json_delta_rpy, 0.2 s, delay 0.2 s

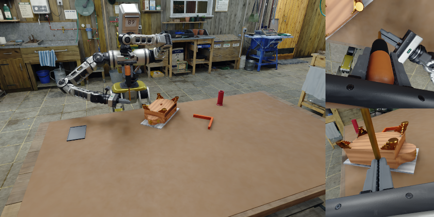R 409 -70 880, 26 95 -15, 96 -26 0, 2. L 414 -60 1056, 0 0 -100, 0 -100 0, 33. Base. Camera 1610 -195 1407, -86 25 -44, 29 96 0

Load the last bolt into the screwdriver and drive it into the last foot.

{"right": {"grip": 0.00}, "left": {"position": {"x": -0.8, "y": 0.2, "z": 2.8}, "grip": 0.00}}
